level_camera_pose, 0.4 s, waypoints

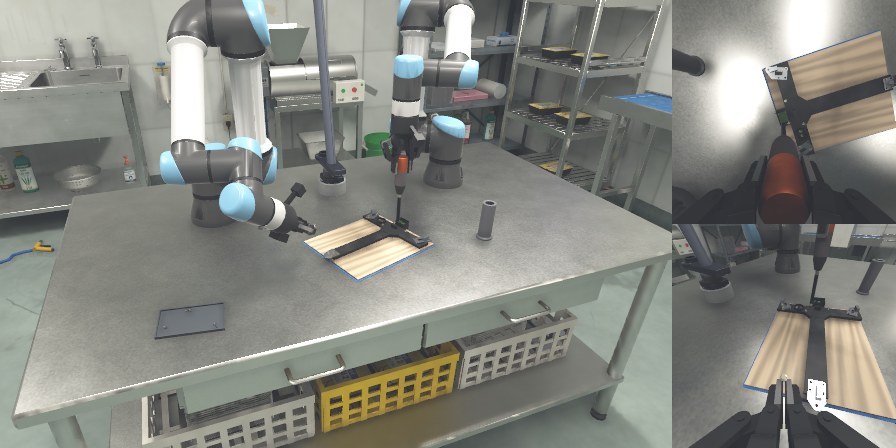R -72 605 1091, 52 59 62, 77 0 -64, 2. L 189 496 1269, 0 100 -2, -94 0 -35, 35. Camera 700, 0 48 88, 100 0 0
R482651523552559562577500436002 L547624567500600498406500465035

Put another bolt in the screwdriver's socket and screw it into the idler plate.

R482651523551559562577500436000 L547617567500600498406500465000
